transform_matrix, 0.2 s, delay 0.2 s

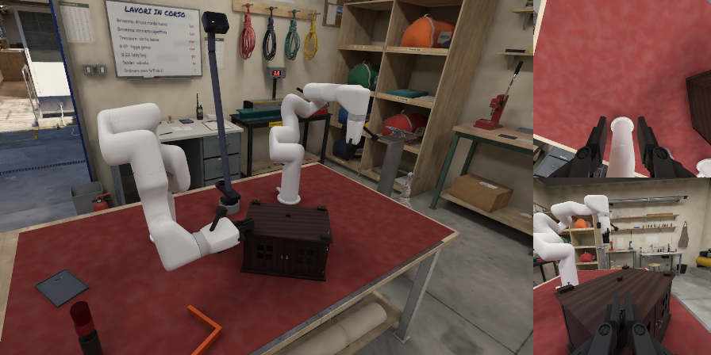R 418 -146 208, 0 99 11, 100 1 -5, 6. L 299 470 330, 0 0 -100, 50 -87 0, 40. Camera 1110 -556 762, -74 52 -42, 55 83 5
right matrix: 0.047 0.999 0.000 0.418 -0.113 0.006 0.994 -0.146 0.992 -0.047 0.113 0.208; gripper: 0.006
left matrix: 0.865 0.502 0.005 0.299 0.502 -0.865 0.002 0.470 0.005 0.000 -1.000 0.330; gripper: 0.040

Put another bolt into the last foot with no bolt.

right matrix: 0.047 0.999 0.000 0.418 -0.113 0.006 0.994 -0.146 0.992 -0.047 0.113 0.204; gripper: 0.020
left matrix: 0.865 0.502 0.005 0.299 0.502 -0.865 0.002 0.470 0.005 0.001 -1.000 0.330
